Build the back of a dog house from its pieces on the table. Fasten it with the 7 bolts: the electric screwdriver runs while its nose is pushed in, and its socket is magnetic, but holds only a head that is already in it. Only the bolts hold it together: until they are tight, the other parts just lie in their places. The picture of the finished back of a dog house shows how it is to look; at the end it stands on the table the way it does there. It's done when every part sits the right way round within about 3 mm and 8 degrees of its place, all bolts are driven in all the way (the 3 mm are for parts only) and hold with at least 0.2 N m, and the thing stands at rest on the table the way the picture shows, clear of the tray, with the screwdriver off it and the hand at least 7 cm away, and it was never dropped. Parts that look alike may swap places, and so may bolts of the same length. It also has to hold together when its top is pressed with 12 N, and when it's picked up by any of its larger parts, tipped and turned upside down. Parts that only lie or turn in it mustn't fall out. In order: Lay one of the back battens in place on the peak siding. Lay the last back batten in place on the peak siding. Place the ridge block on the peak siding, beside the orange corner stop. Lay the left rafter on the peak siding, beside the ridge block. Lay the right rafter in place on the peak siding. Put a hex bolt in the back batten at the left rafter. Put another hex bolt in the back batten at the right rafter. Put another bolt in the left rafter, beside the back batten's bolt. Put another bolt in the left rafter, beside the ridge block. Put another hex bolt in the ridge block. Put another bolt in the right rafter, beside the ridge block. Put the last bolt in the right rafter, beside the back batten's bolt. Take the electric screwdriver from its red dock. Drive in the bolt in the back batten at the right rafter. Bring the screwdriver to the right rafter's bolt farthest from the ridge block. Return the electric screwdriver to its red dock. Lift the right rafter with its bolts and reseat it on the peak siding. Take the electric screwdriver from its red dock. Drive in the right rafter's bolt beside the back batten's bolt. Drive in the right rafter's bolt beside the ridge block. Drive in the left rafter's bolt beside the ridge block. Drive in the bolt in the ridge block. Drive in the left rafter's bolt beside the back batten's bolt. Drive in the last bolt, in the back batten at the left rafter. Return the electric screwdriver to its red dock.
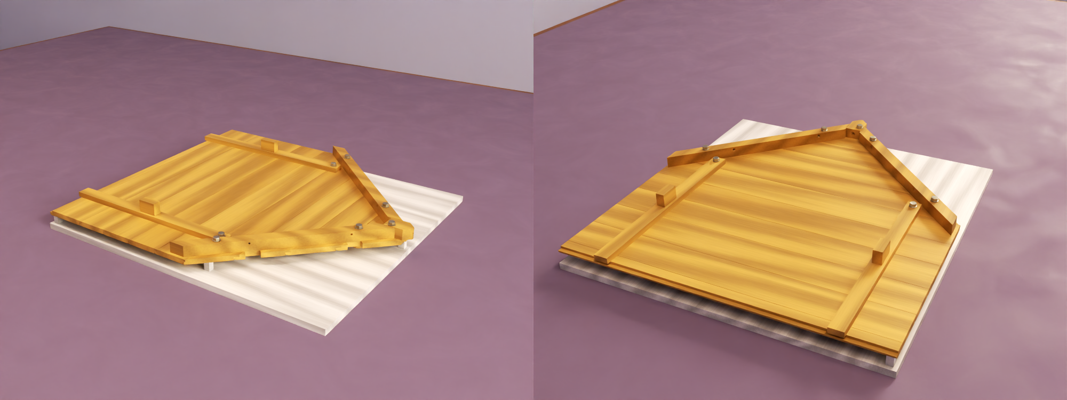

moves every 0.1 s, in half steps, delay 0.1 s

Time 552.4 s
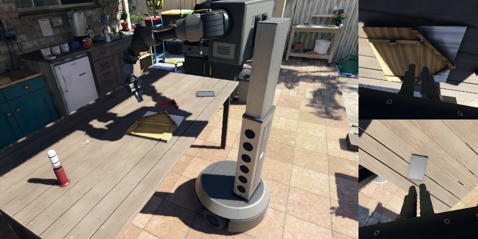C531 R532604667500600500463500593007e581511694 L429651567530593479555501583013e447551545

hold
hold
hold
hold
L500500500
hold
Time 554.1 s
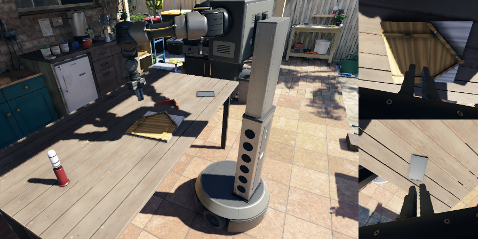C531 R532604667500600500463500593007e581511694 L434641552512599491555501584013e436539508

L516462456510500514500
L512474470506500508500
L508488484504500504500
L504496494
hold
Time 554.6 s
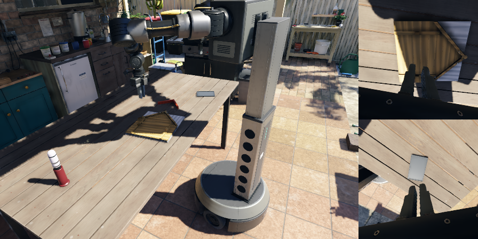C531 R532604667500600500464500593007e581511694 L438632541499600500555500584013e437533488

L500500500
hold
B500500499
R504500500 L500500504 B500500495
R510500504500502500500 L500500512500502500500 B500500488
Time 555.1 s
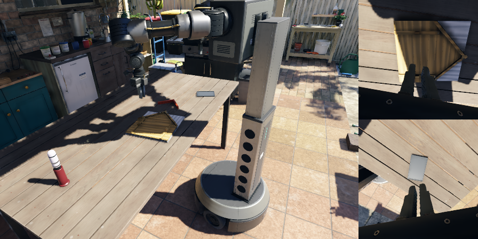C531 R532604667500600500464500593007e581511694 L438632541500600500555500584013e437533488

R520500510500506500500 L500500524500506500500 B500500479
R530500514500506500500 L502498534498508500500 B500500472
R534500514500506500500 L504498540498508500500 B500500464
R534500512500508500500 L506498538500506500500 B500500458
R530500508500508500500 L506498536500506500500 B500500451
